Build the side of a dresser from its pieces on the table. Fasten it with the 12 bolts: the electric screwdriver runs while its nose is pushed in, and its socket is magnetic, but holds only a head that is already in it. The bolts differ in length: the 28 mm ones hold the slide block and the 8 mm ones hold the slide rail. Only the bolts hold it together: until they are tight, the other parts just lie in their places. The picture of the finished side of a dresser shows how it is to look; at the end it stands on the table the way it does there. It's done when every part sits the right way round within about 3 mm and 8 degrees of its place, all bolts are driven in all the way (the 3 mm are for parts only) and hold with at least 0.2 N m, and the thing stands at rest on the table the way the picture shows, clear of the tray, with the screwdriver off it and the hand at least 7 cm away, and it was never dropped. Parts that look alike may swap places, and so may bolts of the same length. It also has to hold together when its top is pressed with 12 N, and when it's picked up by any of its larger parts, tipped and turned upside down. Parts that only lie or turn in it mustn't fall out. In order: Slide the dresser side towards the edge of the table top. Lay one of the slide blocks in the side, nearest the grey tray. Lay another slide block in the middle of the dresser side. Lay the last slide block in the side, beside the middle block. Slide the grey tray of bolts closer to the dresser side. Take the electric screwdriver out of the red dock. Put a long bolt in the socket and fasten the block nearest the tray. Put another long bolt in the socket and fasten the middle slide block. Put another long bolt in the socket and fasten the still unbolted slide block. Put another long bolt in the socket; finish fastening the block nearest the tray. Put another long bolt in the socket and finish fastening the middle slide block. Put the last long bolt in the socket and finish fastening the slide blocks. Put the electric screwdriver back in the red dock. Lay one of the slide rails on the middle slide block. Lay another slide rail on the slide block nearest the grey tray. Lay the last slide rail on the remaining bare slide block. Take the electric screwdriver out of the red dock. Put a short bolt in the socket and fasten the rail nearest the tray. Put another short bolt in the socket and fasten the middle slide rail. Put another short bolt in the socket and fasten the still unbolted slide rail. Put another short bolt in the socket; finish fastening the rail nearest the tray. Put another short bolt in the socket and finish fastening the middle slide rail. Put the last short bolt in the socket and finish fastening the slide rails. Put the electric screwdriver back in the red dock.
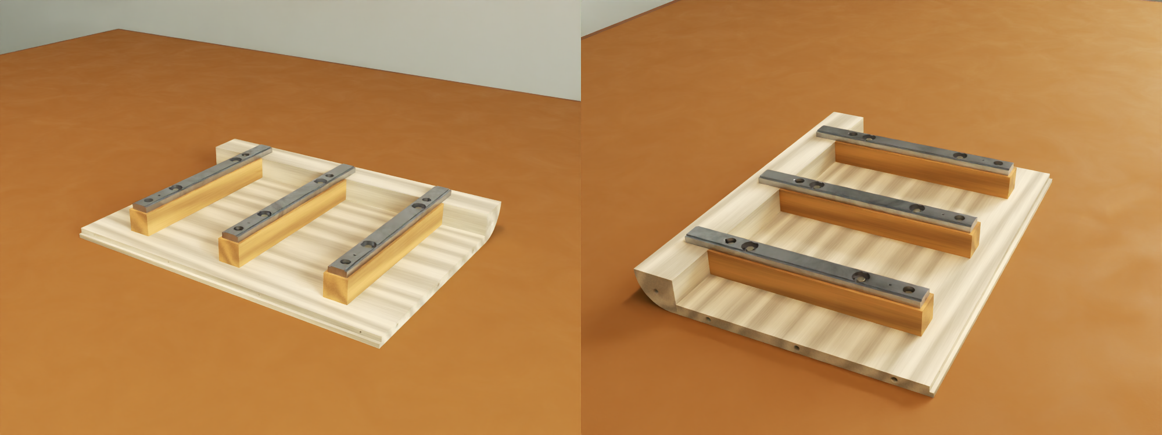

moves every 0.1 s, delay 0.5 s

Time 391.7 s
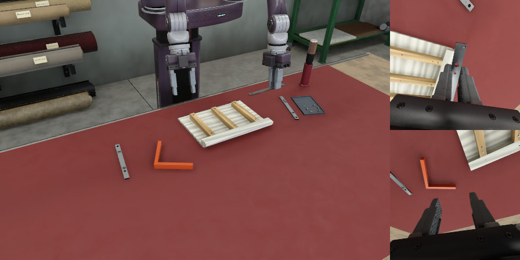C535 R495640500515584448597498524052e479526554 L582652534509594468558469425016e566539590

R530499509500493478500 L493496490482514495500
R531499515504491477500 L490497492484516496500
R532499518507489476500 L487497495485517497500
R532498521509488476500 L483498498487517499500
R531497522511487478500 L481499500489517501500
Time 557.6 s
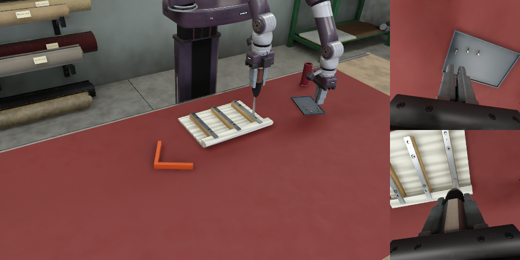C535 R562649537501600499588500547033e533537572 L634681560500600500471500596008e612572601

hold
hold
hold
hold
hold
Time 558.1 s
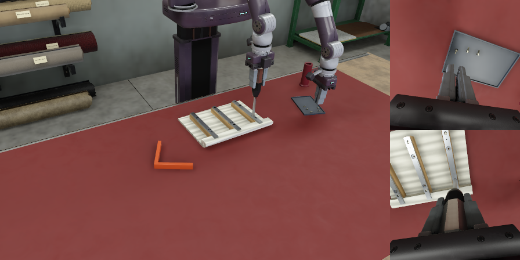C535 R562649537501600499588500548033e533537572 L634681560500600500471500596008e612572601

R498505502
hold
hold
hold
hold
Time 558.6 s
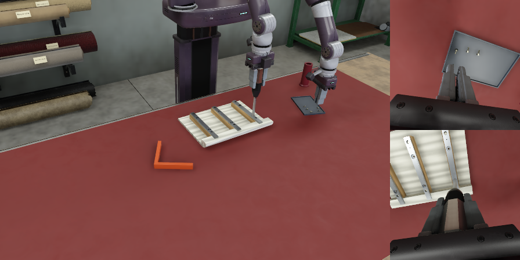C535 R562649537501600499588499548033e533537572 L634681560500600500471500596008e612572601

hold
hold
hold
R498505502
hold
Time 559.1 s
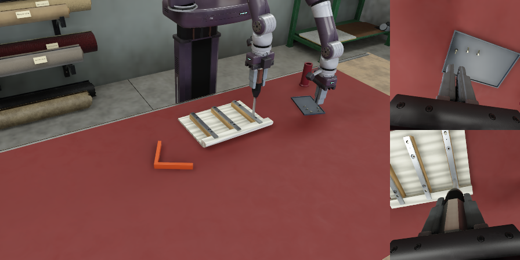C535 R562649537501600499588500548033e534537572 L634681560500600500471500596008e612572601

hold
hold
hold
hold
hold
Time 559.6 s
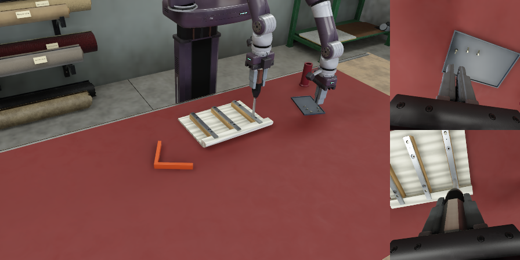C535 R562650537501600499588500548033e534538572 L634681560500600500471500596008e612572601

hold
Re498509502
R496504500501500499500
R493504497504500496500
R489504493508500493500
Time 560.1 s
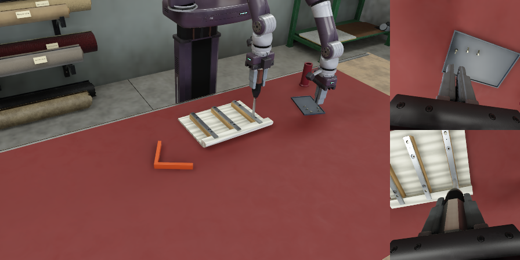C535 R562650537501600499588500548033e534538572 L634681560500600500471500596008e612572601

R486506490510500491500
R486507489510500490500
R487508490509500491500
R489508491507501493500
R494506495504501496500
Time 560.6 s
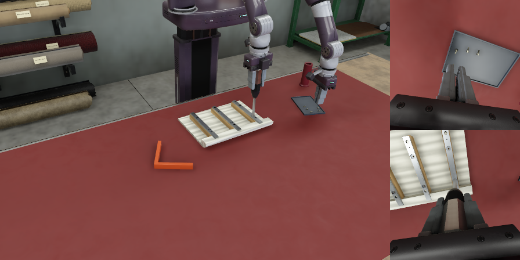C535 R559650535508600506587490548033e529540569 L634681560500600500471500596008e611572601

R497503499
R499499500
R498494499
R496488496
R495481495
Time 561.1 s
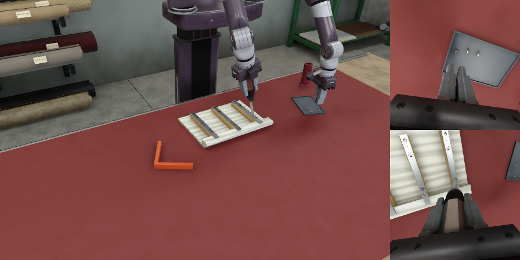C535 R554651529525594522584468544033e519546560 L634681560500600500471500596008e612572601

R495474498
R497473506500500498500
R501473519499501493500
R505476532499501488500
R508484542499501485500
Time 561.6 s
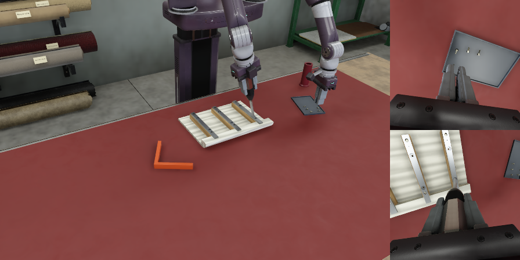C535 R553647528525595521584468544033e518543561 L634681560499600500471499596008e611572601

R510492544499502484500
R509496540499502485500
R507498533500501487500
R504498525500501490500
R503499517500501494500
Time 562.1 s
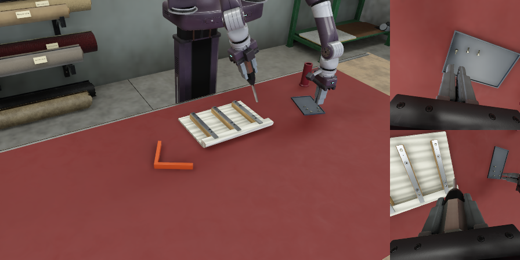C535 R555635539540590518579456543033e514529569 L634681560500600500471500596008e611572601

R501499510500500497500
hold
hold
hold
hold
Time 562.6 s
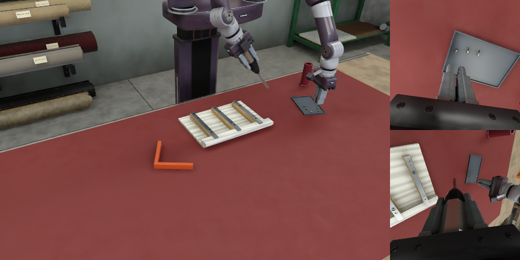C535 R558634555558580515570442542033e512526575 L634681560500600500471500596008e611572601

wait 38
L499500501500501499500
L497506499500502496500
L494511498501504494500
L493513498502505494500
L494512498502504494500
L496511499
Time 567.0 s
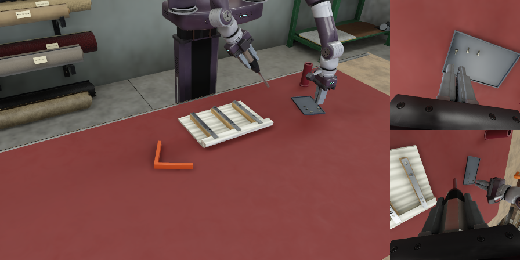C535 R559634556558580515569442542033e512526575 L634681560500600500472500596008e611572601

L498509501500501498500
R500498501 L500504501
hold
hold
hold
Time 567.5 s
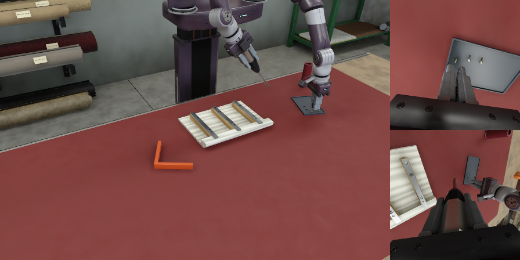C535 R559634556558580515569442542033e512526575 L632688559510599503478499597008e607578598

L499499501
L499500501
L500501501
L500502501
L500502501
L500499501
hold
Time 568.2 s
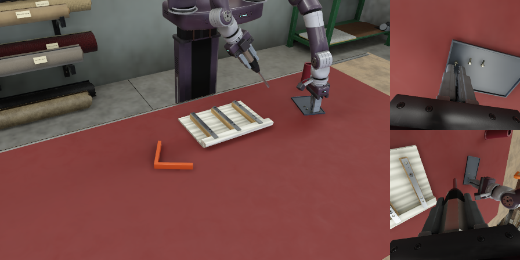C535 R559634555558580515569442542033e512526575 L632689559510599503478500598008e606579598

hold
hold
hold
hold
L499498501
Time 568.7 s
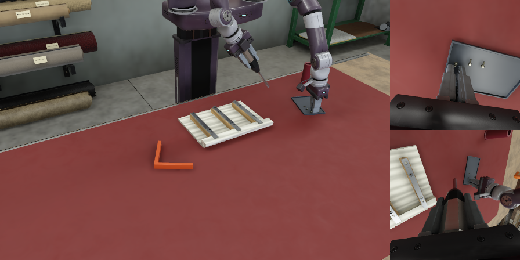C535 R559634556558580515569442542033e512526575 L632690559510599503478500598007e606580598

hold
L500498501
L500498501
L501490501
L503480502
L505476503
L506479505
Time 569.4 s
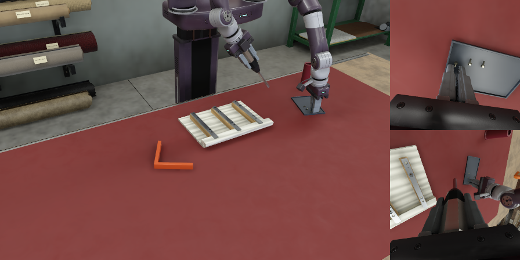C535 R559634555558580515569442542033e512526575 L632690559511599503478500598007e606579598

L505487504
L502494502
L500498501
hold
hold
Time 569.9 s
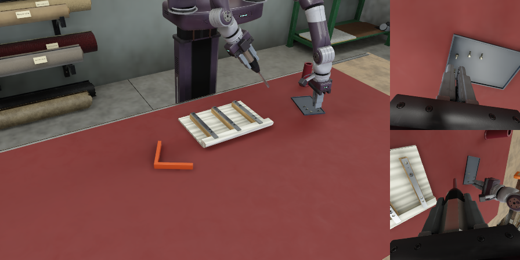C535 R559634556558580515569442542033e512526575 L633682559511599502478500598008e608571599

hold
hold
hold
hold
hold
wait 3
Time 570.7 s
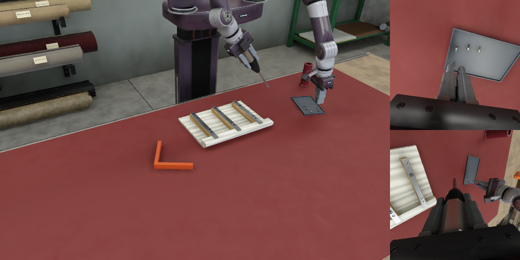C535 R559634556558580515569442542033e512526575 L634680560510599503478500598008e608570599

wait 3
L497505500
L494513499500499501500
L493516499
L494514499
L496512500
L498510501
L499505500
hold
L499499501
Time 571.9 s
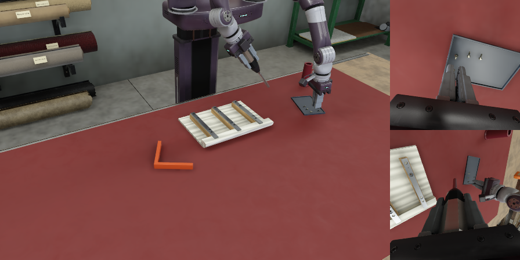C535 R559634555558580515569442542033e512526575 L632686559510600503477499597008e607576599

hold
hold
L500500501
L500501501
L500502501
L500501501
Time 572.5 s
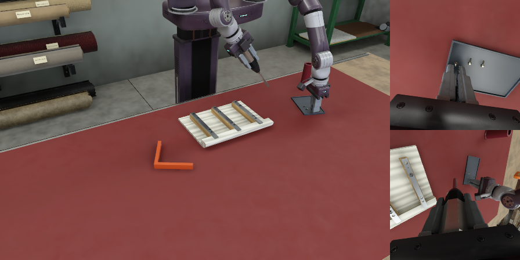C535 R559634555558580515569442542033e512526575 L632689559510600503477499597008e606579598

L500501501
hold
L499501501
L499501501
L499501501
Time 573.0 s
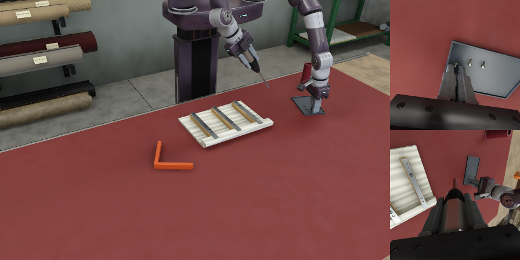C535 R559634556558580515569442542033e512526575 L632690559509600503477499597007e607580599

L500499501
hold
hold
hold
hold
L499499501500500500497
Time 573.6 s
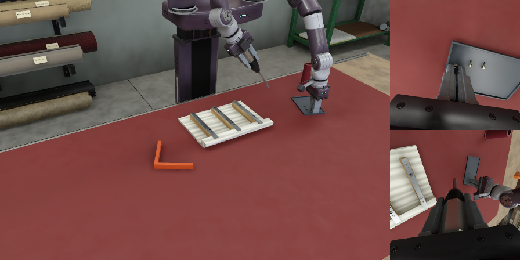C535 R559634556558580515569442542033e512526575 L632691559510600503477499597007e607581599

hold
hold
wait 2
L500499501500500500496
hold
hold
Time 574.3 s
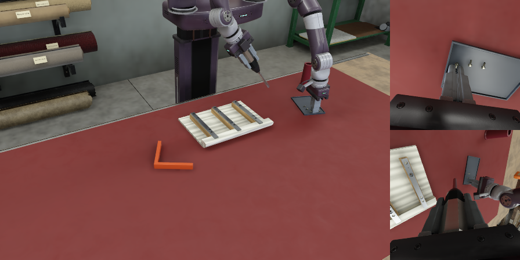C535 R559634555558580515569442542033e512526575 L632691559509600503477499597002e607581599

L499499501500500500508
L499499501500500500505
L499493501
L499485501
L499481501
L499483501500500500500
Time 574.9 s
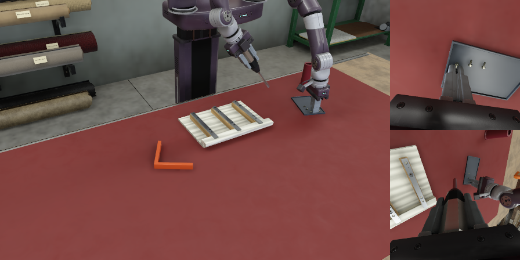C535 R559634555558580515569442542033e512526575 L632691559509600503477499597001e607581599

L499489501
L500495501
hold
hold
hold
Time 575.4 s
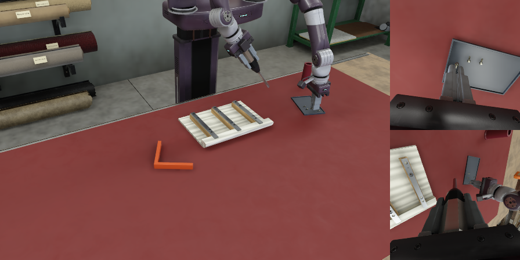C535 R559634556558580515569442542033e512526575 L631685559510600503477499597002e606574598

L499499501
R501498501 L489496502497499503500
R503498501500500499500 L474493503493497508500
L461488505489495513500
R500498502 L452485507487494517500
L448483507487494519500
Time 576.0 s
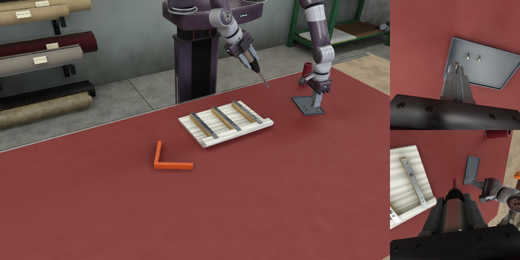C535 R559634555558580515569442542033e512526575 L631684559509600503477499597002e606573599

L448483507487494519500e494484513
Re501501499 L450484506487494519500
L451484507487494519500e492496518
Re502499497 L460485505489495517500
L470490505492497513500
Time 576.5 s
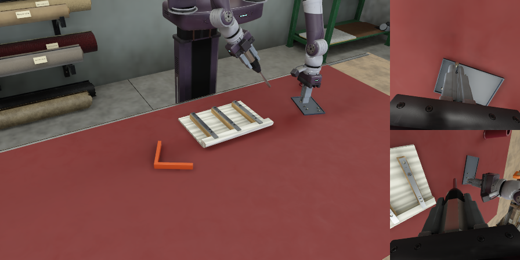C535 R560634556559579515569441542033e512526575 L610678561487598484468511594002e605560600

L482492502495498508500
R500500501 L492498502
hold
L499499501
hold
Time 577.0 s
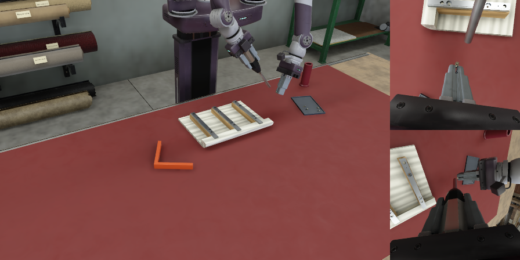C535 R560634556559579515569441542033e512526575 L589671564463586464455517588002e600556608

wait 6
R500501504
R501504506
R502505505
R503504503 L500498501
R502502502
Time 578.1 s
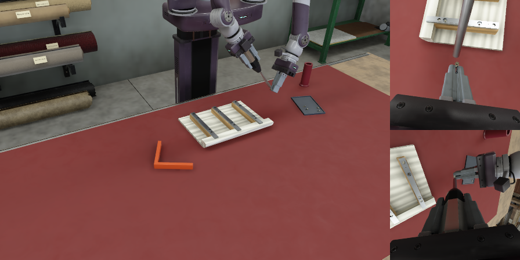C535 R560634556559579515569441542033e512526575 L586670564459583461453517587002e600556608

hold
R499498502
hold
hold
hold
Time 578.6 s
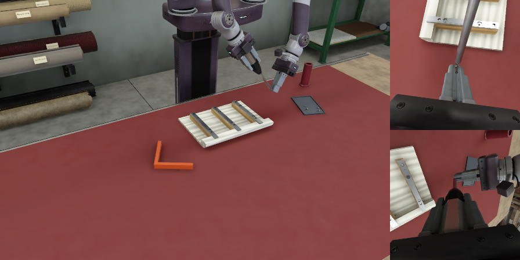C535 R561637557559580515569441542033e514528575 L586670564459583461453517587002e600556608

R499497501
R500498501
hold
R500500501
R500500501
R500499501503505501500
R500499502508511502500
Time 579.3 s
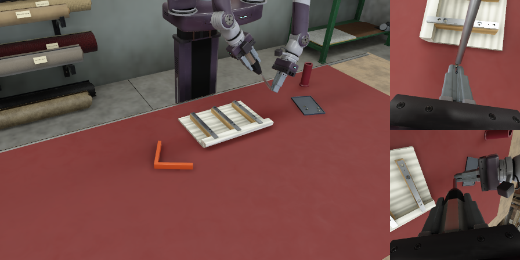C535 R561637557559580515569441542033e514528575 L586670564459583461453517587002e600556608

R500499502510514503500
R500500501511515503500
R500499501511515503500
R500499501511515503500
R500499501511515503500
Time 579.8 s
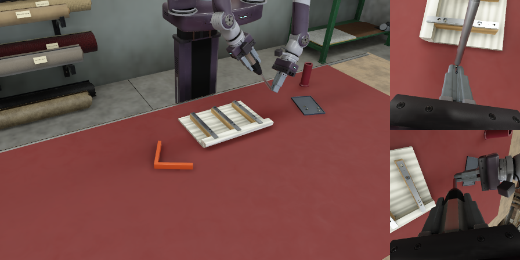C535 R561638557559580515572440536033e514528574 L586670564460583461453517587002e600556608

R500499502511515503500
R500499501507510502500
R500499501503504501500
hold
hold
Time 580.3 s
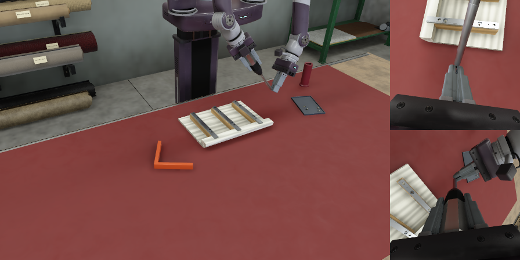C535 R562638557559580515581441498033e515528574 L586670564460583461453517587002e600556608

Re497505507
R499498501
R498497502
hold
hold
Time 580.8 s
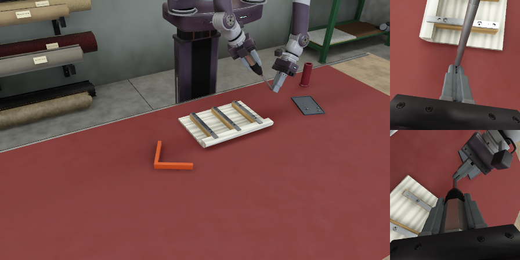C535 R562638557558580515581443486033e515528574 L586670564460583461453517587001e600556608

R499498500 L500500501
hold
hold
hold
hold
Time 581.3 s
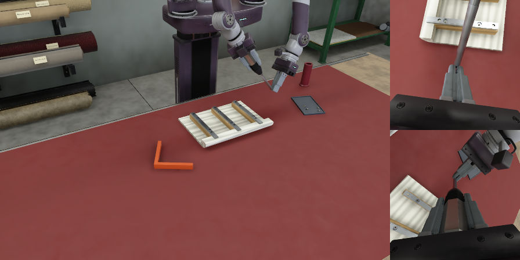C535 R562638558558580515581443486033e514529576 L586669564459583461453517587001e600556608

L500501501500500500514
L500501501500500500511
hold
hold
R497495501 L503494504499501499497
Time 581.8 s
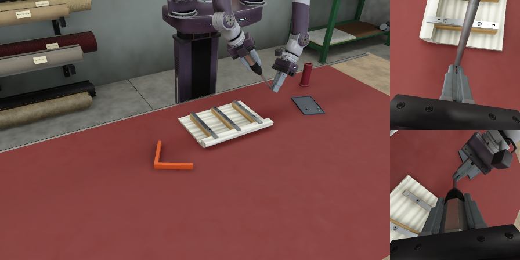C535 R562638557558580515581443486033e514529576 L585670564459583461453517587001e600556609

R493489500 L509484509498504498500
R489486496498499501500 L514483510496511494500
R485486491495496504500 L516493504493523487500
R485491485493493508500 L516502500491532482500
R488499479491490511500 L516506498491535481500
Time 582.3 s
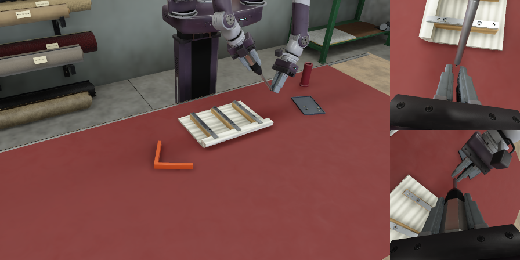C535 R561637557558580515581443486033e514529576 L586669565459583461454518587009e600556609

R491505476490488512500 L516506497491535481503
R493506476489488513500 L516506497492535482503
R493505477490488513500 L515506499493536483500
R494505477491487513500 L516506499493536484497
R494505478491486513500 L516506498493537484500
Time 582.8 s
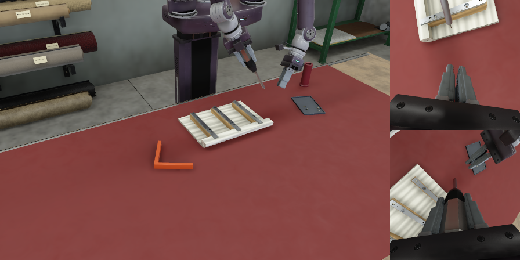C535 R554633551547587513588452500033e511524578 L595667566464587467501536593009e603553611

R494505478492487513500 L515506498494537485500
R494504479493488512500 L515505498495537485500
R493503483494490511500 L516506499496538486500
R494502487496492509500 L517505498496538487500
R496501491497494506500 L517505498497538487500
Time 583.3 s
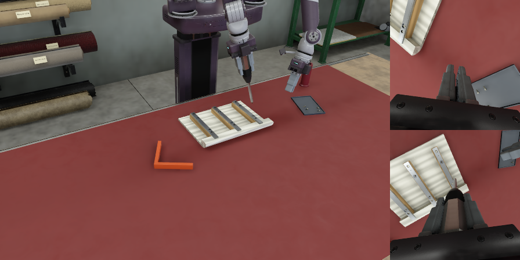C535 R550637538521597506593478529033e516528575 L604671565472593475570537561008e604557610

R497500494498496504500 L516505498498538488500
R498499498499498502500 L515505498499539489500
L515505498499539489500
R500498501 L515505496500539490500
L515505496501539491500
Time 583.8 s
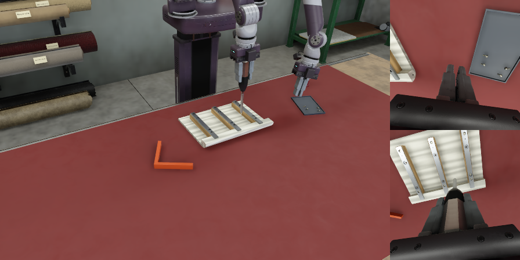C535 R547640530502600500589498546033e521532572 L613674563482597484598518494008e605561608

L516506498501539492500
L516506499501538493500
L515505499502536493500
L513504499502531494500
L509503500502523496500
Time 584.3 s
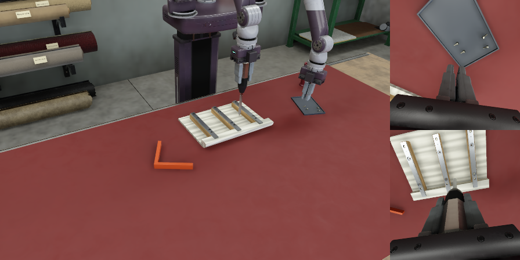C535 R547640529501600499588500547033e521533572 L622678561491599494569501428008e606568605

L505501501502514498500
L501499501501506499500
hold
hold
hold
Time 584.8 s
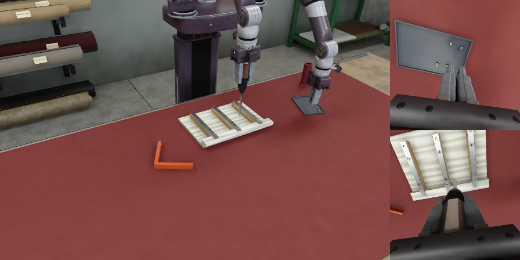C535 R547640529501600499588500547033e521533572 L629681560500600500514500401008e607574604

hold
hold
hold
hold
R494499498
R485502492
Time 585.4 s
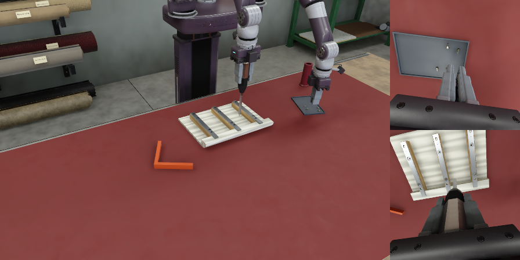C535 R547640529501600499588500547033e521533572 L630681560500600501509501400008e607574604

R482505490
R485507492
R491508496500500500500
R496508499
R499505501
R500501502
hold
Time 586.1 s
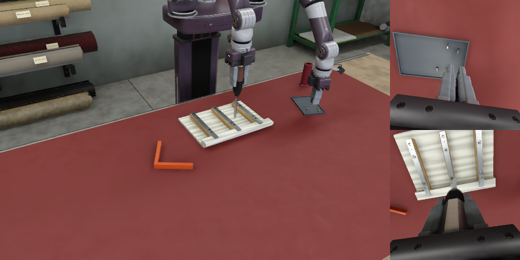C535 R540642525501600499588500547033e518535569 L630681559500600501509501400008e607574604

hold
hold
hold
hold
R500499501
R500500501
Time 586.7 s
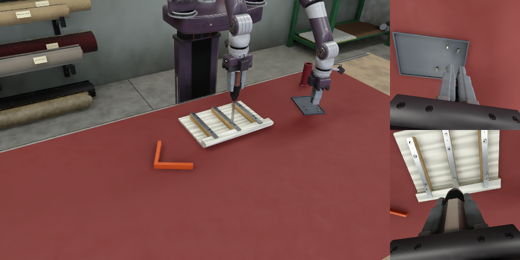C535 R540646524501600499588500547033e518537568 L630681560500600501509501400008e607574604

R499500501
R499499501
R500499501
R500500501
hold
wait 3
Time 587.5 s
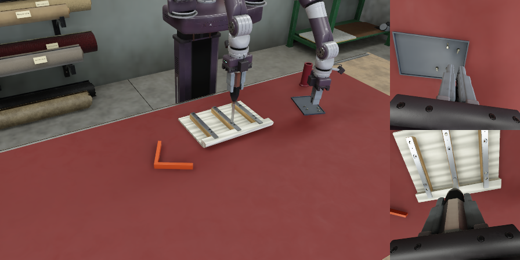C535 R539646524501600499588500547033e518537567 L630681560500600501509501400008e607574604

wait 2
R499500501
R499503502
R499504502
R499505502
R499505502
hold
R499504502
